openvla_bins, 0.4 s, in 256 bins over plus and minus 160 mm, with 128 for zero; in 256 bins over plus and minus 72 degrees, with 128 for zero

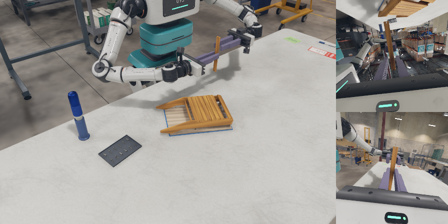R 212 -258 1236, 79 -39 47, 61 50 -62, 16. L 234 -299 1227, -79 40 -47, 62 49 -61, 29. Base. Camera 809, 0 -77 -63

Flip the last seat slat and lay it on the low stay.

128 128 128 128 128 128 25 138 122 135 128 128 128 57 128 128 128
